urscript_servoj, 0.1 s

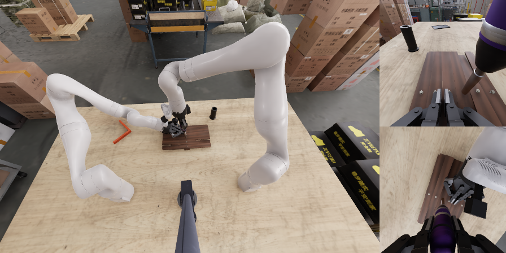R joints 32 32 -29 92 20 66 43, 356 2 185, 0 -10 -99, 94 34 -4, 33. L joints -25 73 -53 124 58 -7 35, 397 9 44, 0 -83 -56, -100 0 0, 6. Camera -89 -5 814, 56 -4 -83, -7 -100 0
servoj([0.5551, 0.5561, -0.5124, 1.6077, 0.3486, 1.1520, 0.7486]) # right
rq_move(157) # right
servoj([-0.4444, 1.2758, -0.9287, 2.1639, 1.0124, -0.1137, 0.6121]) # left
rq_move(238) # left

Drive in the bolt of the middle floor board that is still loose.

servoj([0.5536, 0.5570, -0.5120, 1.6122, 0.3494, 1.1477, 0.7484]) # right
rq_move(186) # right
servoj([-0.4322, 1.2725, -0.9107, 2.1625, 1.0073, -0.1250, 0.6140]) # left
rq_move(232) # left
